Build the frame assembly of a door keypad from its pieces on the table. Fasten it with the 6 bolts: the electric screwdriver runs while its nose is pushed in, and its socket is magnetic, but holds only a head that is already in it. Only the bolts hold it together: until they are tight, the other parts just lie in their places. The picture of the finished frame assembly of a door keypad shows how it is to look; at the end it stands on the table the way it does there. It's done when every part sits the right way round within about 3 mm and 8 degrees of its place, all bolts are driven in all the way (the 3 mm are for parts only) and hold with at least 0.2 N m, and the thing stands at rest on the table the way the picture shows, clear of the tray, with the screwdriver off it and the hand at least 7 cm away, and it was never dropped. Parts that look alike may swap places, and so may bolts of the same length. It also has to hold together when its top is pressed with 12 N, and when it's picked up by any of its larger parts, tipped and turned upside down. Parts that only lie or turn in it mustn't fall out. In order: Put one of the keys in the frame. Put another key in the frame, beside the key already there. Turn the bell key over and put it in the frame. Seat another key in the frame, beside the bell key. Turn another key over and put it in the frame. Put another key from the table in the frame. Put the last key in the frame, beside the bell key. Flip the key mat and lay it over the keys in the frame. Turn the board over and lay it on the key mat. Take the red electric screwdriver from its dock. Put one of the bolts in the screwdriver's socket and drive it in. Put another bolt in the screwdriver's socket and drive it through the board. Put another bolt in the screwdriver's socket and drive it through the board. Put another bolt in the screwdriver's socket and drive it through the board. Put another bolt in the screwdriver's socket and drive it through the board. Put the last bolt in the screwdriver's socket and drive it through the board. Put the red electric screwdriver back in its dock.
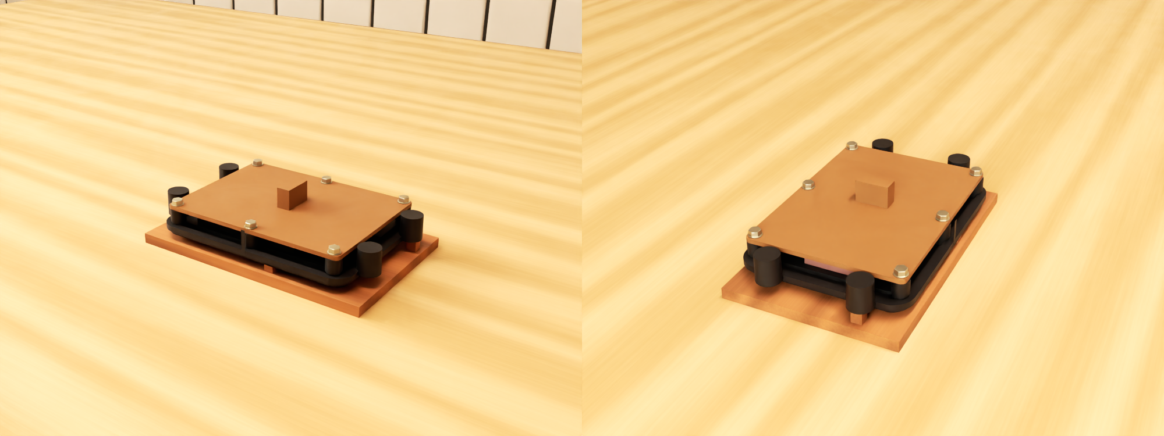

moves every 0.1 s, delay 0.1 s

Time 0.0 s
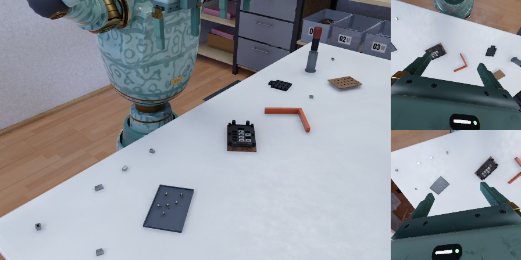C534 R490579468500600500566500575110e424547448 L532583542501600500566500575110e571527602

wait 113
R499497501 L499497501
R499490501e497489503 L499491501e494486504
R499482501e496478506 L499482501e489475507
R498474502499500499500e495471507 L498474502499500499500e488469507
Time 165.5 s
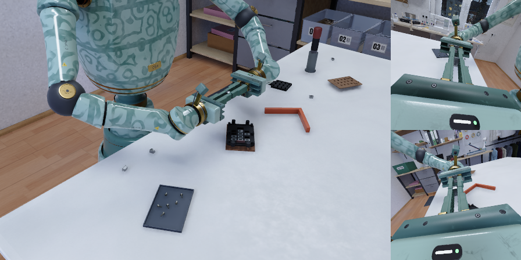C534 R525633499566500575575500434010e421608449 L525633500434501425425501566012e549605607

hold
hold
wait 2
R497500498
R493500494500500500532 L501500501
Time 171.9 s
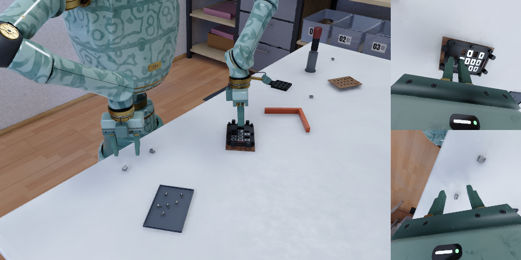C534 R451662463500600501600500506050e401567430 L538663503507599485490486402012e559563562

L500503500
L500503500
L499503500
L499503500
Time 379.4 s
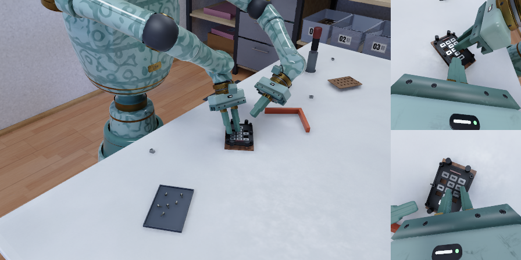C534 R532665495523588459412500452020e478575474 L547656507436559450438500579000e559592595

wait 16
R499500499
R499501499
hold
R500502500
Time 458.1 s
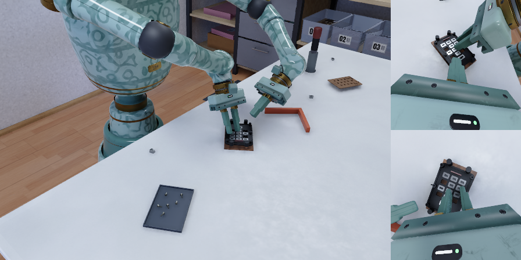C534 R532664495523588459413500451020e476579472 L547656507436559450438500579000e559592595

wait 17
R499501500
R499502500
R499502500
R500502500
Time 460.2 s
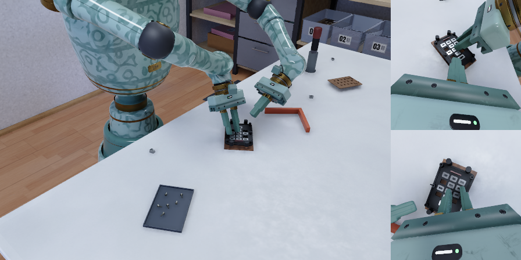C534 R532665495523588459413500451020e476580472 L547656507436559450438500579000e559592595

R500502500
R500502500
hold
hold
R500501500
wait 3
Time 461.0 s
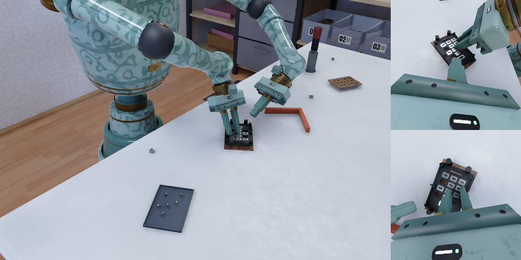C534 R532665495523588459413500451020e476580472 L547656507436559450438500579000e559592595

hold
Re497505498
hold
hold
hold
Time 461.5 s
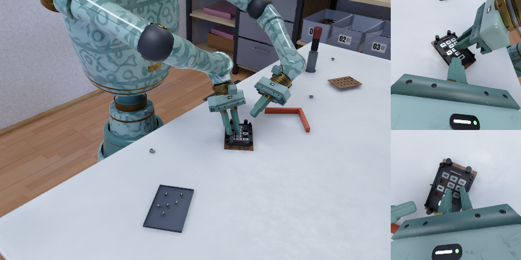C534 R532665495523588459413500451020e475581471 L547656507436559450438500579000e559592595

hold
hold
hold
hold
hold
hold
hold
hold
hold
hold
hold
hold
hold
hold
hold
hold
hold
hold
hold
hold
hold
hold
hold
hold
hold
hold
hold
hold
hold
hold
hold
hold
hold
hold
hold
hold
hold
hold
hold
hold
hold
hold
hold
hold
hold
hold
hold
hold
hold
hold
hold
hold
hold
hold
hold
hold
hold
hold
hold
hold
hold
hold
R499500500
hold
hold
hold
hold
R499501501
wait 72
R499501500500500500497
R500501501
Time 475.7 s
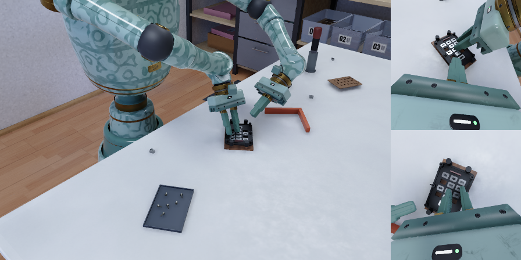C534 R532665495524588459413500451020e475581471 L547656507436559450438500579000e559592595

hold
hold
R500501500501500500496
R500501500501500500496
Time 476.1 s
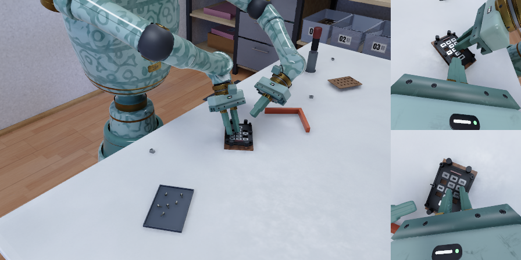C534 R532665495524588459413500451018e475581472 L547656507436559450438500579000e559592595

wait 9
R499500500
R499499500
hold
R500496501
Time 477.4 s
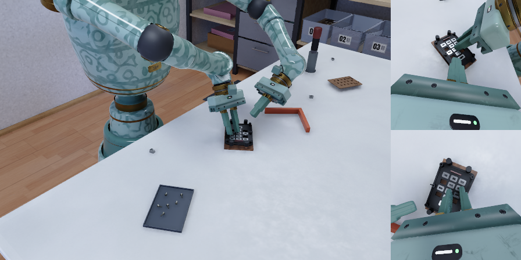C534 R532665495524588459413501451018e475581471 L547656507436559450438500579000e559592595

R500493501
R499491502
R499491501
R500501500
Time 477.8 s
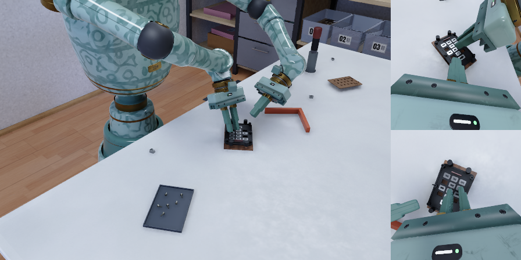C534 R532663495524588459413501451014e475580471 L547656507436559450438500579000e559592595

hold
hold
hold
hold
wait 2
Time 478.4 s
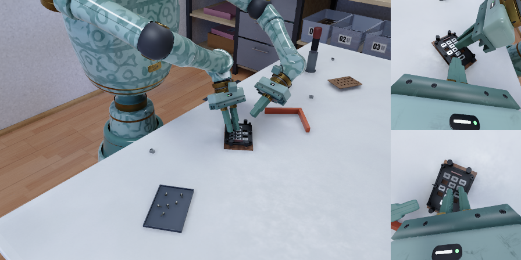C534 R532663495524588459413501451014e475580471 L547656507436559450438500579000e559592595

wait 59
R499500500500500500506
hold
hold
R500499500
hold
hold
R500500500
R499501500
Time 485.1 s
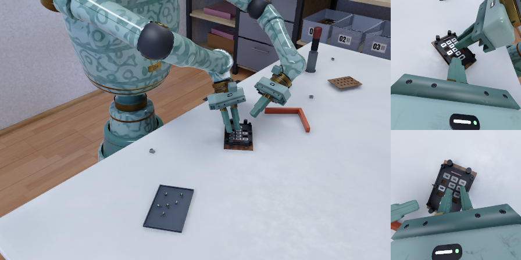C534 R532663495523588459413500451020e475580471 L547656507436559450438500579000e559592595

R499502501
R499502500501501501500
R499502500
hold
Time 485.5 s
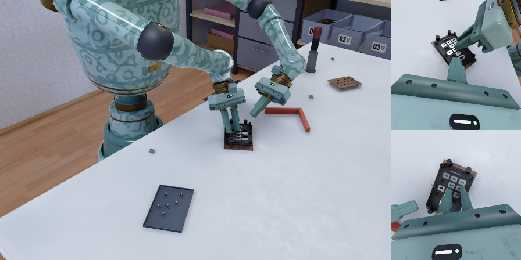C534 R532664495522589460413500451020e475580471 L547656507436559450438500579000e559592595

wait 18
R500500500
R500501500
R499501501
R499501501
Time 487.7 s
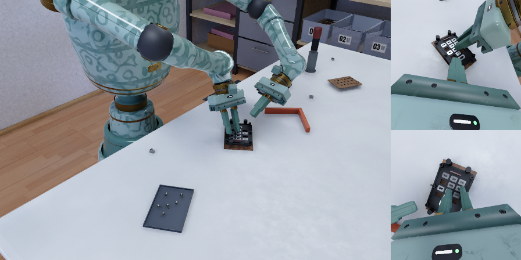C534 R532665495522589460413500451020e475581471 L547656507436559450438500579000e559592595

R499502501
R500502500
R500502500
hold
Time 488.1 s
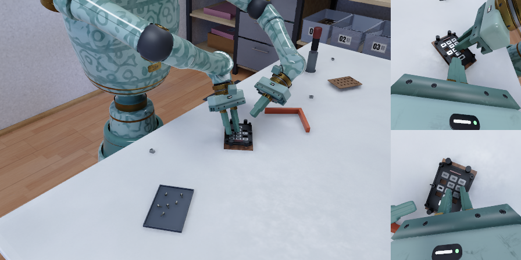C534 R531665495523589460413500452020e475581471 L547656507436559450438500579000e559592595

R499500500
hold
hold
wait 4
Re498504499
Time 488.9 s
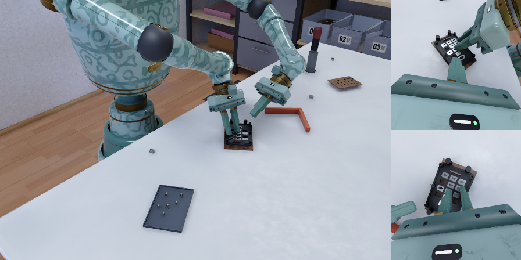C534 R531665495523589460413500451020e475581471 L547656507436559450438500579000e559592595

hold
hold
hold
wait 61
R500500500500500500497
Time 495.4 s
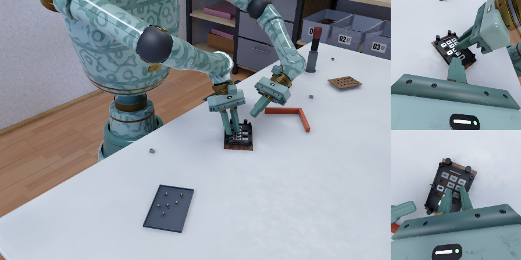C534 R531665495522589460413500451020e474582471 L547656507436559450438500579000e559592595

hold
Re503496502
R500500500
hold
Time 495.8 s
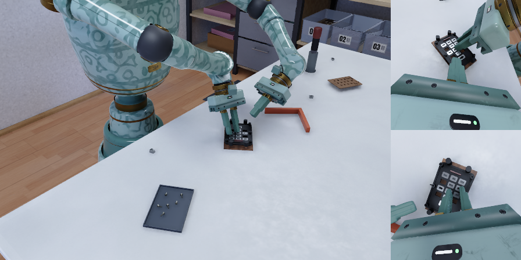C534 R531665495523589460413500451018e475582471 L547656507436559450438500579000e559592595

hold
R500500500500500500495
hold
R500500500500500500495
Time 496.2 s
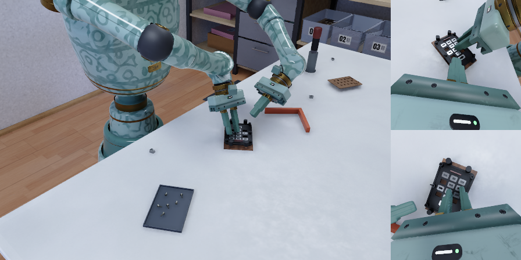C534 R531665495522589460413500451018e475581471 L547656507436559450438500579000e559592595

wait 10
R500499500
hold
hold
hold
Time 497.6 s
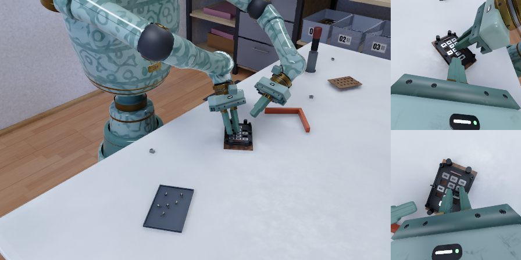C534 R532665495523589460413500451013e475581471 L547656507436559450438500579000e559592595

hold
R500500500
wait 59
R499500500500501500500
R499500500500502500500
R498500500500502500500
R498500500500502500500
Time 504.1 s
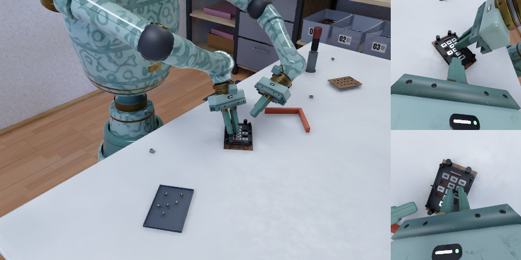C534 R532665495522589460412500453013e475581471 L547656507436559450438500579000e559592595

hold
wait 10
R499499500
R499498500
R500496500
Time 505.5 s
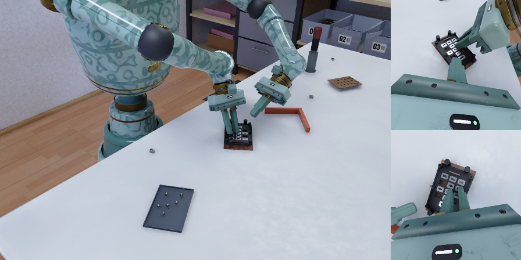C534 R531665495521589459411500454013e475581471 L547656507436559450438500579000e559592595

R500494501e502493500
R499494501501498501503
R499494501502495504500
R498495500503492507500
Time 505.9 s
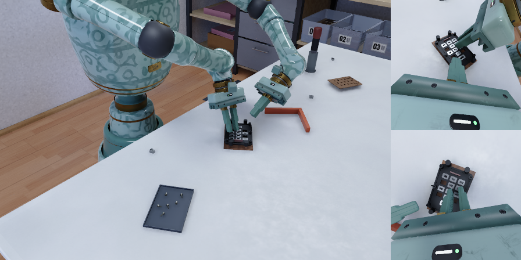C534 R531663495521589460411500454013e476579471 L547656507436559450438500579000e559592595

R498496502505488509500
R497498503506484510500
R496499502507483510500
R495500502508482510500
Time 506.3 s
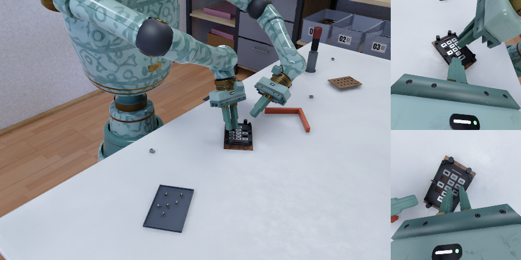C534 R530661496516594469421493438016e475577468 L547656507436559450438500579000e559592595

R495500503508481510500
R495500503508481510500
R496499504509481509500
R496500503509482507500
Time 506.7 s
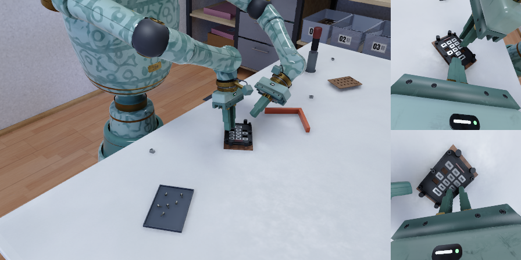C534 R529662496509598482440491421016e473576465 L547656507436559450438500579000e559592595

R496501502509484506500
R496501503508486505500
R497501502506490503500
R498502501503494502500
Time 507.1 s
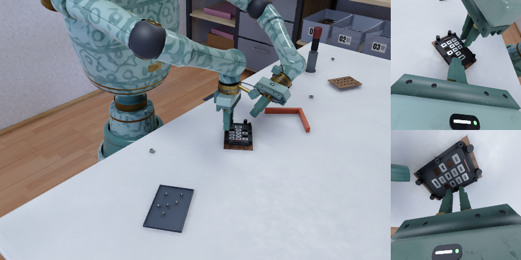C534 R527662498501600497465498407016e472576463 L547656507436559450438500579000e559592595

R499502500
hold
R500500500500500500500
hold
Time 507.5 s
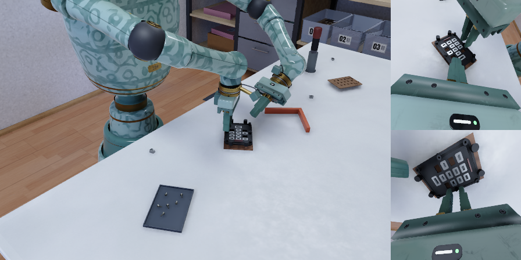C534 R527663498499600500470500405016e471577463 L547656507436559450438500579000e559592595

R499500500
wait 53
R500500500
R500501500
R499502501
R499503501
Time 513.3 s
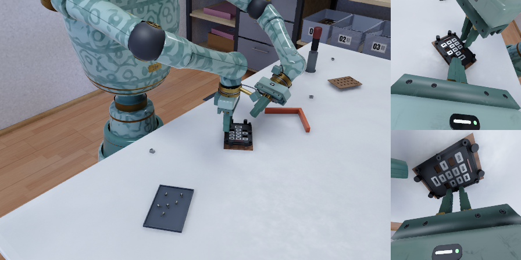C534 R527663498499600500470500405016e471577463 L547656507436559450438500579000e559592595

R500504500
R500504500
R500504500
R500503500
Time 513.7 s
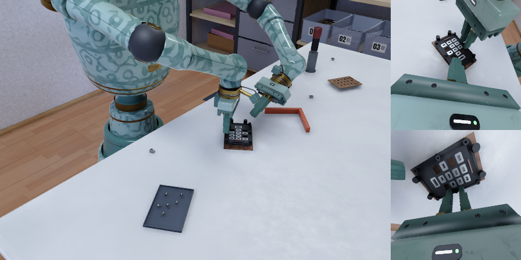C534 R527665498499600500470500405016e471578464 L547656507436559450438500579000e559592595

R500502500
R500501500
R500501500
R500501500
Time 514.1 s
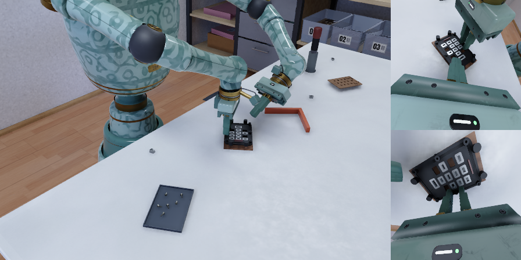C534 R527666498499600500470500405016e471579464 L547656507436559450438500579000e559592595

R500501500
R500500500
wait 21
R500499501
hold
R500500501
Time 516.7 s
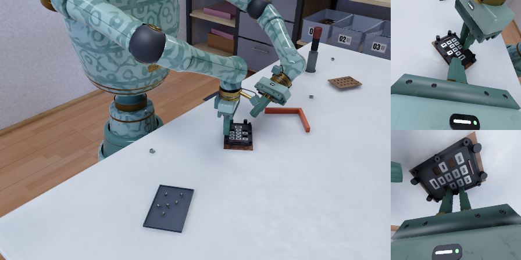C534 R527666498499600500470500405016e471579464 L547656507436559450438500579000e559592595

hold
R500500500
hold
hold
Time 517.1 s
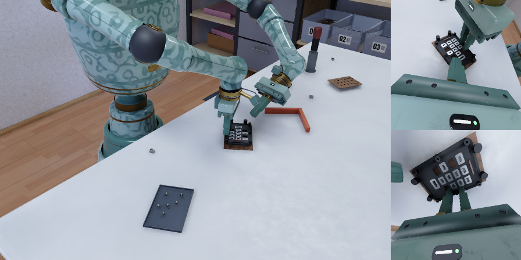C534 R527666498499600500470500405016e472579465 L547656507436559450438500579000e559592595

hold
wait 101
R500500500500500500497
hold
hold
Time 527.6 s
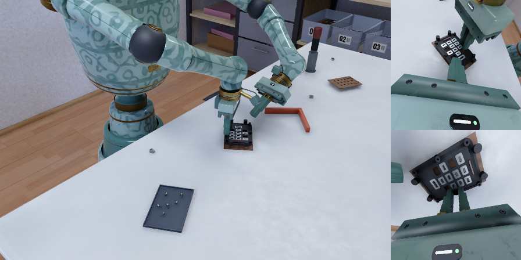C534 R527666498499600500470500405013e472579465 L547656507436559450438500579000e559592595

R500500500500500500496
hold
hold
hold
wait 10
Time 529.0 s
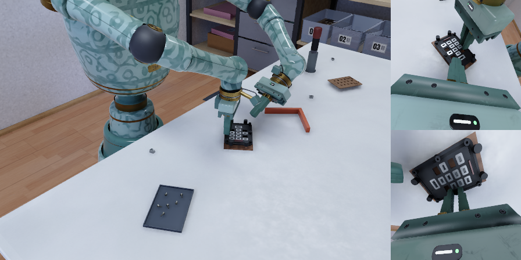C534 R527666498499600500470500405011e472579465 L547656507436559450438500579000e559592595

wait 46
R499500500
hold
hold
R500499500
hold
hold
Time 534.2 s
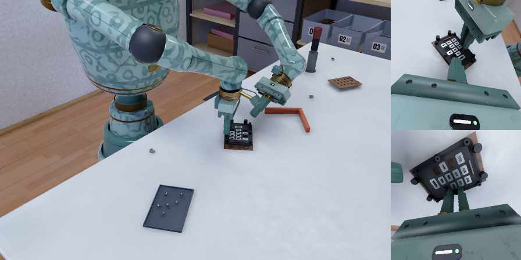C534 R527666498499600500470500405011e472579464 L547656507436559450438500579000e559592595

R500498500
hold
R500498500
R500498500
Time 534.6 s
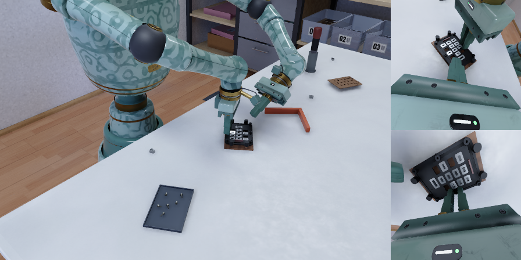C534 R527666498499600500470500405010e472579464 L547656507436559450438500579000e559592595

hold
R499500500
hold
hold
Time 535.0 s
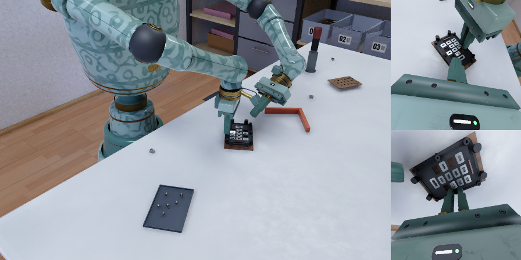C534 R527666498499600500470500405010e472579464 L547656507436559450438500579000e559592595

hold
hold
hold
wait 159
R500499500500500500506
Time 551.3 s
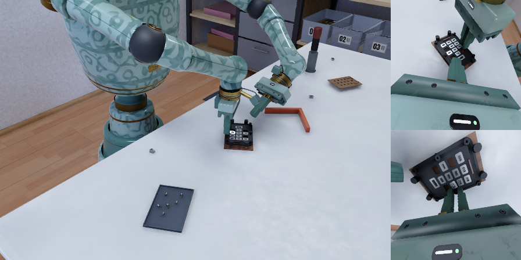C534 R527666498499600500470500405010e472579464 L547656507436559450438500579000e559592595

hold
hold
hold
L501498501
R500498501 L504494503
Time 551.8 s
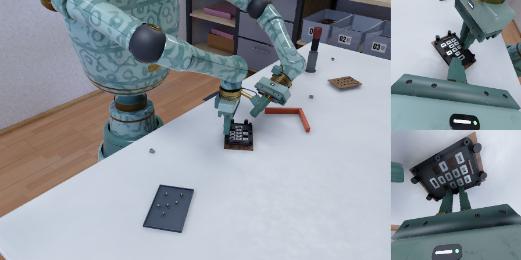C534 R527666498499600500470500405016e472579464 L547656507436559450438500579000e559592595

R500495501 L507488506501499500500
R500491500 L511483510503498501500
R499489500 L513482512507495503500
R499487500 L513484512512491504500
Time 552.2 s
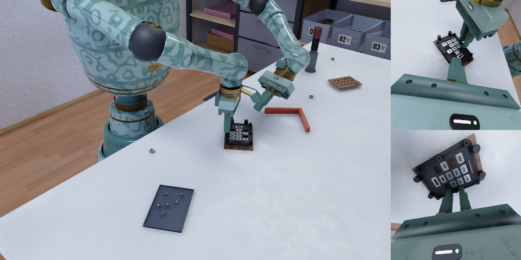C534 R527663498499600500470500405016e472578464 L551651510437560450437497577000e561589598

R499486500 L511488512517487506500
R499487500 L508493511521483507500
R499490499 L505497510523480508500
R499492499 L504499509524478507500
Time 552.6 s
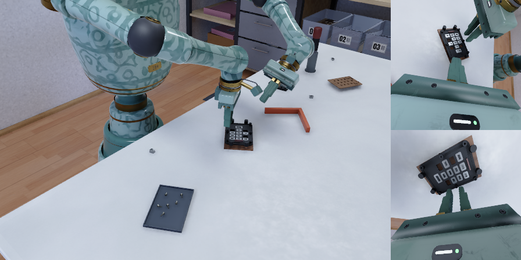C534 R527659498499600500470500405016e472574462 L555647514441566454425476562000e563583602

R500495500 L505500510524477507500
L505500510523476507500
L505500509523475506500
L505499509522474505500
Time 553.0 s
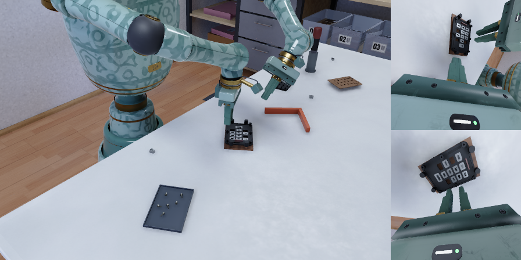C534 R527656498499600500470500405016e472573461 L557647519449576460414451515000e565578604

L504499509521474505500
L504500509520473505500
R500499500500499500500 L505500509520473504500
R500499500500497500500 L506499510519472503500
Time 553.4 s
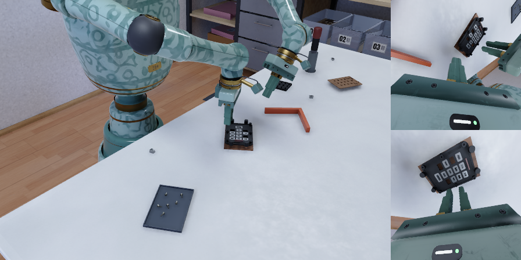C534 R527656498499600500470500405016e472573461 L559647522458584466422447466000e566573605

R501499500500492500540 L505499510518471503500e502487500
R502500500500484500540 L505499510518471502500
R504500500500477499540 L505499509517471502500
R504501499500471499540 L505500509516470501500
